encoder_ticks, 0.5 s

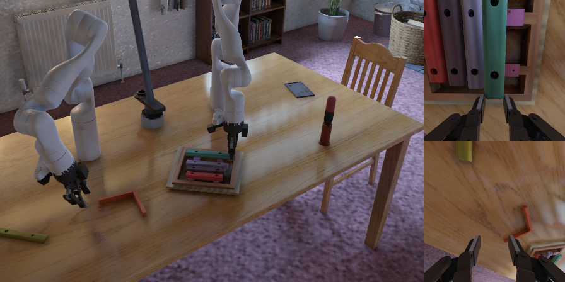R joints -10 39 42 93 -39 76 -64, 460 -517 152, 1 32 -95, -78 60 19, 48. L joints 38 38 8 100 -7 42 107, 458 73 74, 1 0 -100, -72 69 0, 31. Camera 1621 -916 1126, -66 51 -55, 60 80 2
1934,2495,2527,3112,1602,2907,1323,48,2482,2486,2141,3181,1966,2529,3270,31

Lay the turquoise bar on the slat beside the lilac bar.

1941,2537,2590,3181,1609,2691,1313,48,2481,2493,2138,3185,1967,2517,3274,0
